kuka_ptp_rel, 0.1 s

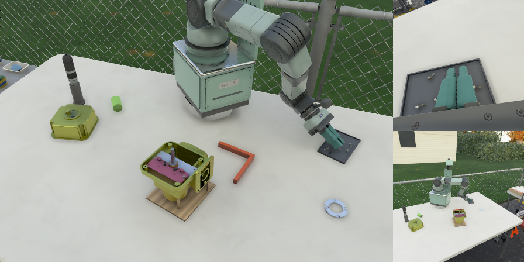R joints -93 79 33 121 7 -76 145, -271 418 34, -33 80 -50, 93 38 0, 6. Camera 514 995 810, -32 -69 -65, -91 42 0

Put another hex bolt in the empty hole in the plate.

PTP_REL {A1 1.65, A2 -3.95, A3 0.73, A4 1.64, A5 1.18, A6 5.89, A7 -1.55}
GRIP(0.3)
